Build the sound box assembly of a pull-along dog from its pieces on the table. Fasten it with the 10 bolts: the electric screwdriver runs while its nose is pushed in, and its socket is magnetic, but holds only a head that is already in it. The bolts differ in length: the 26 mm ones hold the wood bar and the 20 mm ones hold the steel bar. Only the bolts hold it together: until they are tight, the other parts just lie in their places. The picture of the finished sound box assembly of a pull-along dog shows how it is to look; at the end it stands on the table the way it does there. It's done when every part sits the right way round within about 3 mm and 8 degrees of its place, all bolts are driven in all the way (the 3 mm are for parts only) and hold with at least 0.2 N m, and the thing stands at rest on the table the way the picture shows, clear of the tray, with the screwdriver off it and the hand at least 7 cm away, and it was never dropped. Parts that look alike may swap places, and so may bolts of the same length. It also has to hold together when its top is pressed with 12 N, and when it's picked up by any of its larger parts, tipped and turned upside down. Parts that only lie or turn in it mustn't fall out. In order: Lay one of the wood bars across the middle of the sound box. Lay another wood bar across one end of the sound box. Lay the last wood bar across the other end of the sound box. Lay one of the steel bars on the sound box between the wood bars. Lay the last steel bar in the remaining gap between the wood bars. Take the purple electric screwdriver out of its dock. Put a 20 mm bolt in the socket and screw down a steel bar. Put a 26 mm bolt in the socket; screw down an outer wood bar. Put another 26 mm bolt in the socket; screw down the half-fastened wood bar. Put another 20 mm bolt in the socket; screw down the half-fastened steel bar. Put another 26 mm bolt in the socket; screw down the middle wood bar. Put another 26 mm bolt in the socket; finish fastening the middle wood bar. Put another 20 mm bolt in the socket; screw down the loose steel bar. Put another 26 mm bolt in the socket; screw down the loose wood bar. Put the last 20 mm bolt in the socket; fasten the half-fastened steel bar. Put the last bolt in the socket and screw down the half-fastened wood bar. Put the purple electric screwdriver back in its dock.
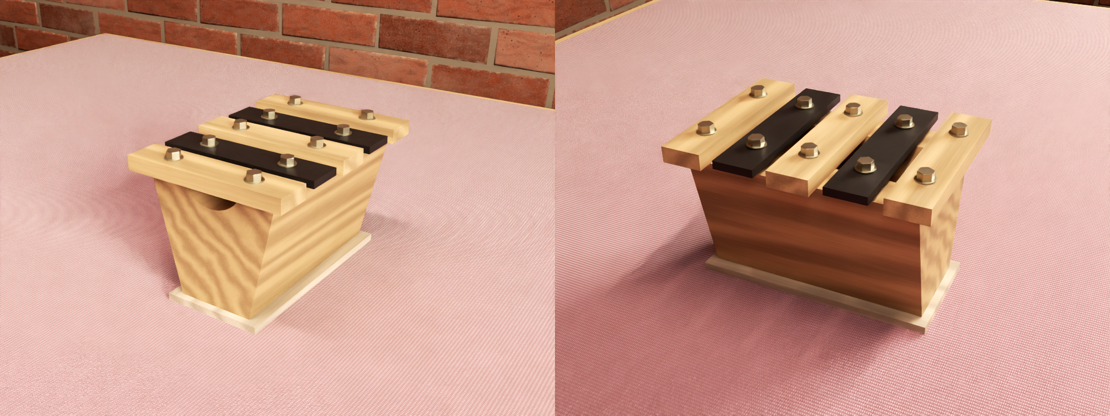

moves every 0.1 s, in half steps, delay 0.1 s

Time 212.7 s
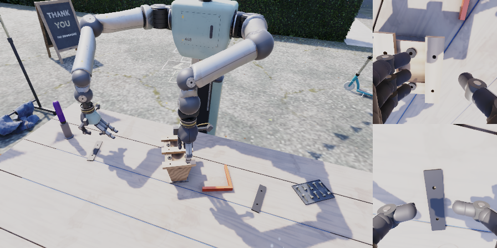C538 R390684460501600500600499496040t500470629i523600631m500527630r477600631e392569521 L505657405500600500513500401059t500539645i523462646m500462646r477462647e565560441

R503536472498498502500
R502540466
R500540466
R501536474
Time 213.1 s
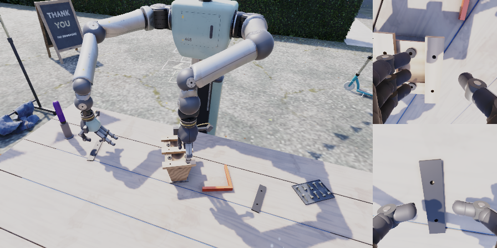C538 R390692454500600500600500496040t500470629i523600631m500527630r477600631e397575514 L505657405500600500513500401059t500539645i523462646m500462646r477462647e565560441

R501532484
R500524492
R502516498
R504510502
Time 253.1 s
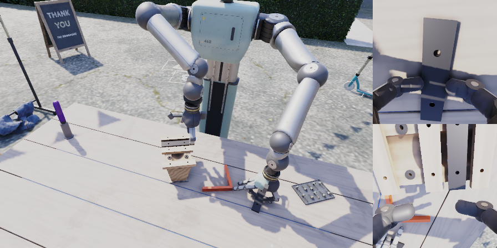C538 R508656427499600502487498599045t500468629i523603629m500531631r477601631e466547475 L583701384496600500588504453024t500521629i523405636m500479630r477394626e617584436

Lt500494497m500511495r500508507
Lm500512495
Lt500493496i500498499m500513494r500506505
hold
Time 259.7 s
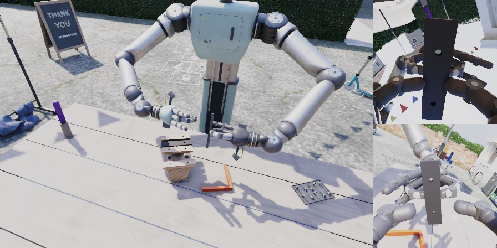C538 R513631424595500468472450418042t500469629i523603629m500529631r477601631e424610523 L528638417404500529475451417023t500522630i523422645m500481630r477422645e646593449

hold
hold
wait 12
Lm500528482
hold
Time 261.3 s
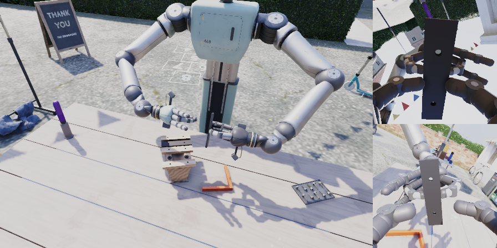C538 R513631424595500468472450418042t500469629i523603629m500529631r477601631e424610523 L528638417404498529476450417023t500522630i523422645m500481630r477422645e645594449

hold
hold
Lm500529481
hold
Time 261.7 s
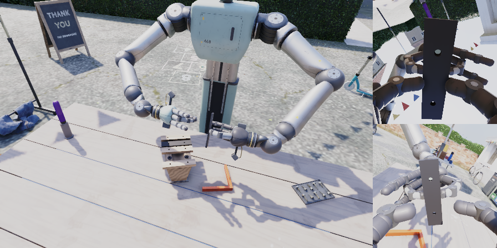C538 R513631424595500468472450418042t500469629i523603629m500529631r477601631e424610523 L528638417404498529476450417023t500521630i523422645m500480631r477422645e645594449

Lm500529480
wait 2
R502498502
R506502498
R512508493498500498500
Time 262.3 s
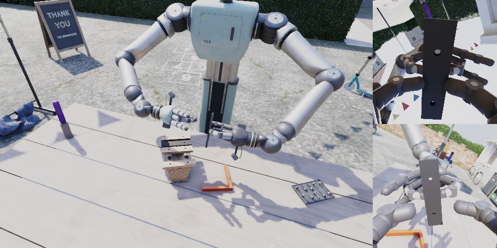C538 R513631424595500468472450418042t500469629i523603629m500529631r477601631e424610523 L528638417404498529476450417023t500521630i523422645m500480631r477422645e645594449

R523514487
R531520483500498498500
R533520479500498498500
R533518481
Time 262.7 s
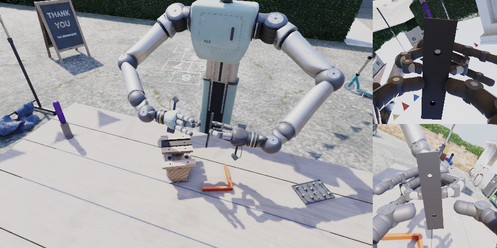C538 R518635420595498469472450418042t500469629i523603629m500529631r477601631e428612519 L528638417404498529476450417023t500521630i523422645m500480631r477422645e645594449

R533510485
R528504491
R522502495
R516500499
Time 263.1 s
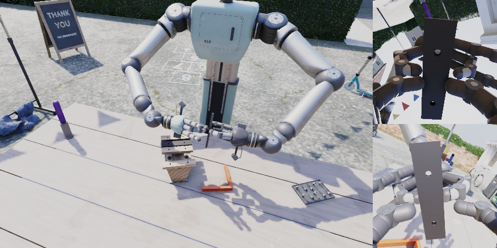C538 R525638417595498469472450418042t500469629i523603629m500529631r477601631e434615514 L528638417404498529476450417023t500521630i523422645m500480631r477422645e645594449

R510498500
hold
hold
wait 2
R500498502
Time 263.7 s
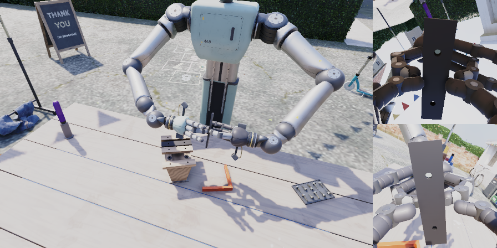C538 R527638416595498469472450418042t500469629i523603629m500529631r477601631e435615513 L528638417404498529476450417023t500521630i523422645m500480631r477422645e645594449

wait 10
Rt500503500m500498499r500502498
Rt500506500m500494499
hold
Rm500495500r500502498
Rt500503500m500495500
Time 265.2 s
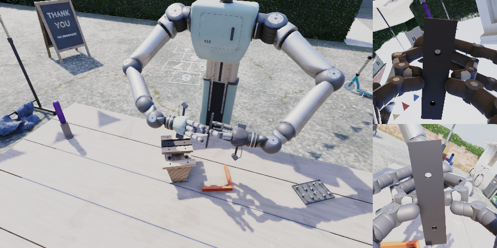C538 R527638416595498469472450418033t500474629i523603629m500524630r477600631e435615513 L528638417404498529476450417023t500521630i523422645m500480631r477422645e645594449

Rt500498499m500495500
Rm500495500
Rm500495500
Rt500498500m500495500
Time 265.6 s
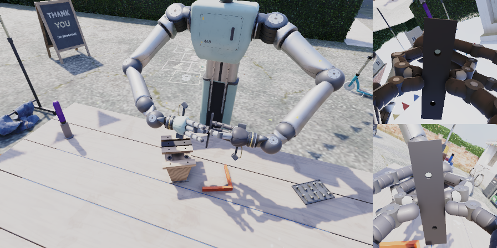C538 R527638416595498469472450418028t500473629i523603629m500519630r477600632e435615513 L528638417404498529476450417023t500521630i523422645m500480631r477422645e645594449

Rm500495500
Rt500502500m500499500
Rt500508498i500499501m500493496r500501499
Rt500514494i500496503m500483489r500499501
Rt500519491i500493505m500474481r500496503
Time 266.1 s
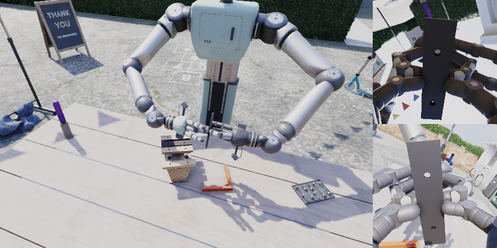C538 R527638416595498469472450418024t500474629i523602630m500516631r477599632e435615513 L528638417404498529476450417023t500521630i523422645m500480631r477422645e645594449

Rt500520489i500494505m500472478r500494505
Rt500522489i500494505m500470478r500493505
Ri500493505m500470477r500493505
Rm500469477
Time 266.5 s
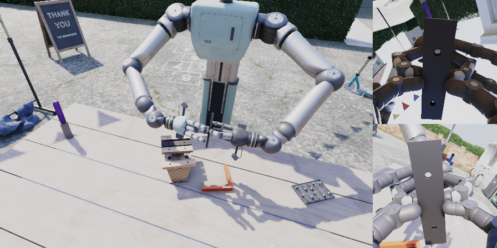C538 R527638416595498469472450418024t500475629i523594636m500517631r477593637e435615513 L528638417404498529476450417023t500521630i523422645m500480631r477422645e645594449

Rt500521488i500493504m500469476r500494504
Ri500493504
Ri500493504
Ri500493504
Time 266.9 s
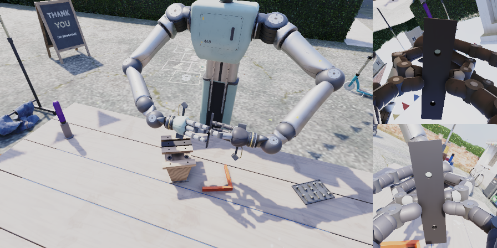C538 R527638416595498469472450418024t500476629i523586641m500517631r477587641e435615513 L528638417404498529476450417023t500521630i523422645m500480631r477422645e645594449

hold
Ri500496502
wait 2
Ri500499500
Ri500499500
Ri500499500
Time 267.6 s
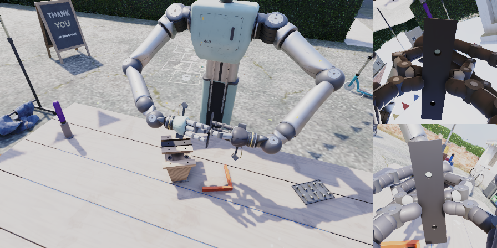C538 R526638416595498469472450418024t500476629i523578645m500517631r477586642e435615513 L528638417404498529476450417023t500521630i523422645m500480631r477422645e645594449

hold
hold
hold
hold
hold
hold
hold
Lt500480486
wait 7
L498498504t500484490m500525485
Lt500493496m500511495
Lt500501500m500501500
Lm500499500
Lt500501500
Lt500502500m500498500
Rt500521487 Lt500503500m500496501
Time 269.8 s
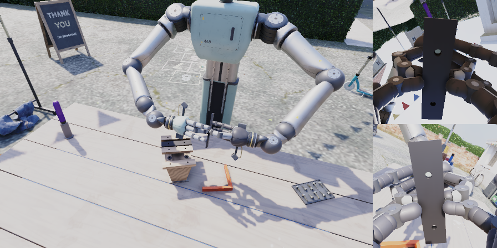C538 R526638416595498469472450418024t500475630i523578645m500517631r477586642e435615513 L528638417404498529476450417024t500522630i523422645m500480631r477422645e645594449

Lt500506500i500493497m500493500r500493496
Lt500509500i500485492m500489500r500486492
Lt500507500i500481489m500489499r500486492
Li500484489m500491499r500487491
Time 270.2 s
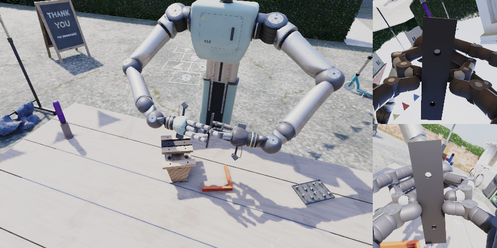C538 R527638416595498469472450418023t500475630i523578645m500516631r477586642e435615513 L528638417404498529476450417035t500527629i523416642m500474631r477416642e645594449

Li500490492m500498500r500488492
Li500494495m500503500r500491493
Li500496497r500494495
Rm500469477 Lt500499500m500503500
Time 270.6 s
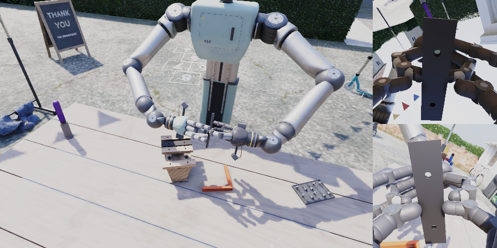C538 R527638416595498469472450418023t500475630i523578645m500516631r477586642e435615513 L528638417404498529476450417046t500531629i523400631m500467630r477401632e645594449

Lm500502500
Li500499499r500499499
L502496502
L506496502
R494500502502500506500 L516496499
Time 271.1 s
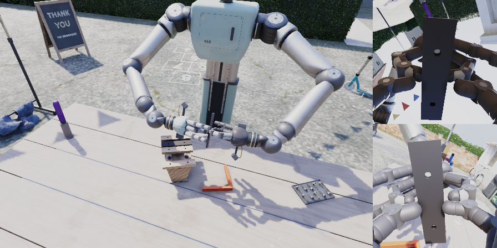C538 R527638416595498469472450418023t500475630i523578645m500516631r477586642e435615513 L528638417404498529476450417042t500531629i523399631m500471630r477398629e646594449

R488504501505500514500 L526498495500500498500
R480510501511500529500m500470477 L538498492500500496500
R474518501516500543500 L548498490496500492500
R464518498520500553500e473424467 L553496488493500480500e524444497
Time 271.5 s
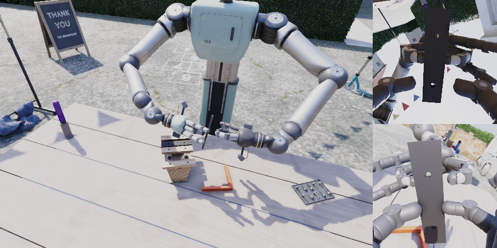C538 R524640416594515469480451415023t500475630i523578645m500516631r477586642e432611512 L535638415404500529475450417042t500530629i523399631m500471630r477398629e648592450

R458522498521500557500 L549494486490500464500
R458522500521502557500 L541492488484500449500e522408495
R458522500521502559500t500522486 L534490492481502437500
R460520498519502559500 L532490495479502429500
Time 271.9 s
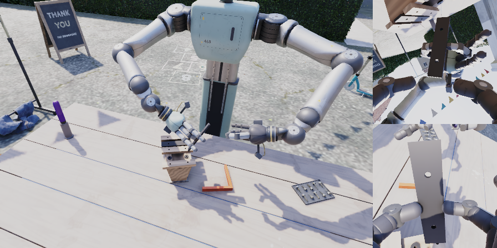C538 R515647415578556474497461408023t500475630i523578645m500516631r477586642e428595505 L545638412409531527461452422042t500530629i523399631m500471630r477398629e655577451

R460522496521502559500 L530490493477500425500
R460524496521502561500 L528490491475502421500
R462526496521502561500e571432425 L526492491477502421500
R462528498521504561500 L524490491477500421500e406410462
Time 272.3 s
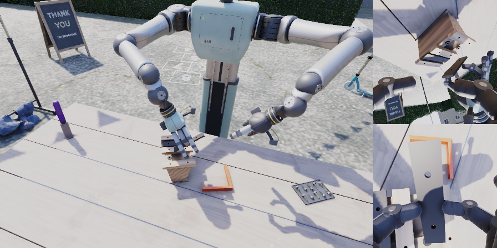C538 R505653415546588484510478403023t500475630i523578645m500516631r477586642e435581492 L552637410440578518438468429042t500530629i523399631m500471630r477398629e652556448

R464526500519504559500m500470478e599440432 L526492493477500425500
R472526503516502547500t500522485e597452444 L520492495479502435500
R478534503512502537500e586472458 L516498499485500443500
R488530501505502522500 L508496498490500462500
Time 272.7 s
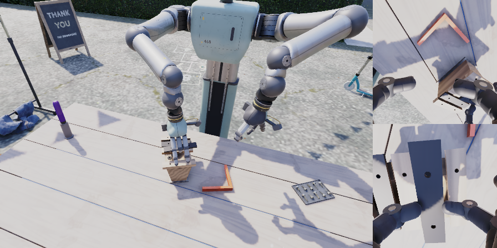C538 R497660414509600497513496401023t500475630i523578645m500516631r477586642e453568478 L559636407485599504427492432042t500530629i523399631m500471630r477398629e633539442

R496528504503500512500e539502484 L502500502493500478500
R500512502 Le468486493
R504508502
hold
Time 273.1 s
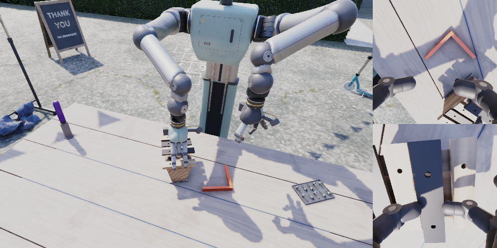C538 R496665414501600499513499401023t500475630i523578645m500516631r477586642e461566475 L561636406499600500427499432042t500530629i523399631m500471630r477398629e622535440

L500502504500500498500
hold
hold
hold
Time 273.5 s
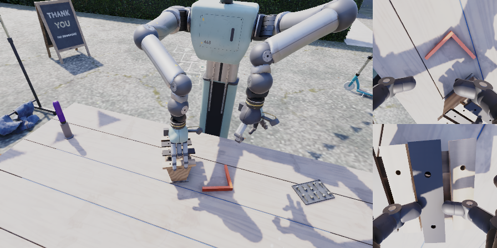C538 R496666414501600499513499401023t500475630i523578645m500516631r477586642e462566475 L561636407500600500427500432042t500530629i523399631m500471630r477398629e621534440

hold
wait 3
Rm500470479
hold
hold
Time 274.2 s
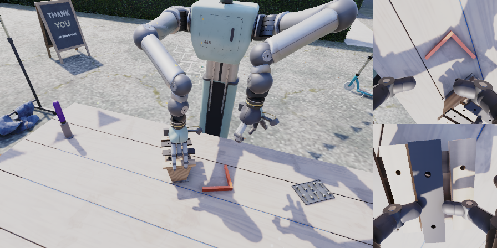C538 R496666414501600499513499401023t500475630i523578645m500516632r477586642e462566475 L561636407500600500427500432042t500530629i523399631m500471630r477398629e621534440

Rm500470478
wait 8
R500504502498500502500
R500512502
R500518502500500502500
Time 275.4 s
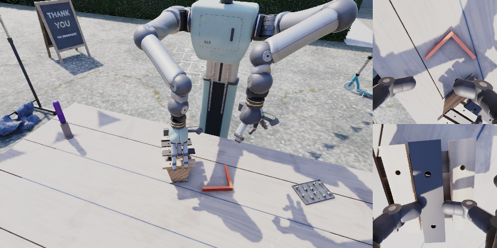C538 R496666414501600499513499401023t500475630i523578645m500516632r477586642e462566474 L561636407500600500427500432042t500530629i523399631m500471630r477398629e621534440

R498518500500500502500
R498512502
R498506502
hold
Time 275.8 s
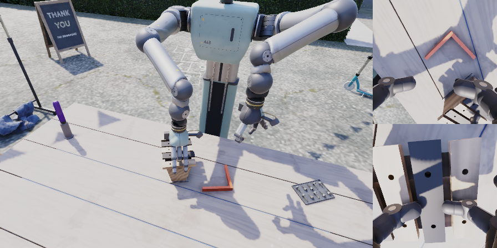C538 R496671413499600499513499401023t500475630i523578645m500516632r477586642e464569474 L561636407500600500427500432042t500530629i523399631m500471630r477398629e621534440

hold
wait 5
Rt500522484
hold
hold
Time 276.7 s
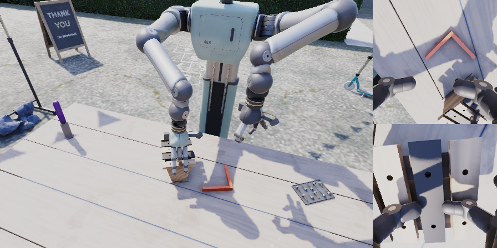C538 R496671413499600498513499401023t500475630i523578645m500516632r477586642e464569474 L561636407500600500427500432042t500530629i523399631m500471630r477398629e621534440

hold
hold
Rt500521486m500469476
Rm500469475
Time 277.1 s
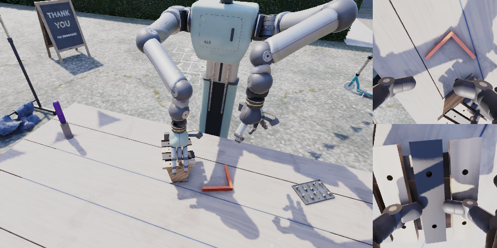C538 R496671413499600498513499401023t500476629i523578645m500517633r477586642e464569474 L561636407500600500427500432042t500530629i523399631m500471630r477398629e621534440

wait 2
Rt500520487
hold
R498498504m500468474
R496498506500498500500
hold
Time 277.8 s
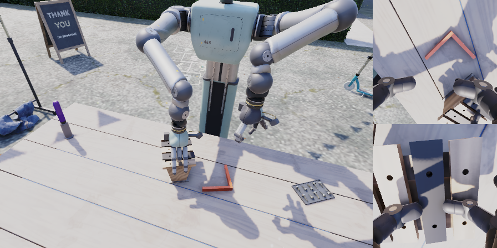C538 R496671413499600498513499401023t500476629i523578645m500517633r477586642e464569474 L561636407500600500427500432042t500530629i523399631m500471630r477398629e621534440

hold
R498496504
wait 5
Rm500468473
hold
hold
hold
Rt500520488
hold
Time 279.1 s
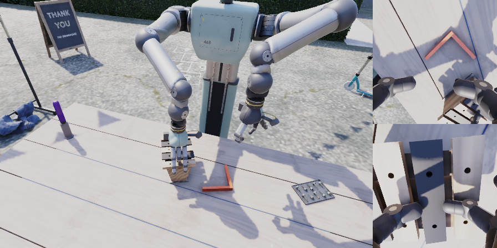C538 R495671414499600499514499401023t500476629i523578645m500517633r477586642e463569474 L561636407500600500427500432042t500530629i523399631m500471630r477398629e621534440

hold
hold
hold
hold
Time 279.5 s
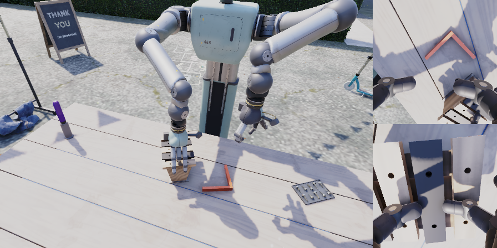C538 R495671414499600499514499401023t500476630i523578645m500516633r477586642e463569474 L561636407500600500427500432042t500530629i523399631m500471630r477398629e621534440

Rt500512493m500480487
Rt500501499m500498499
Rt500499500m500501501
Rm500501500
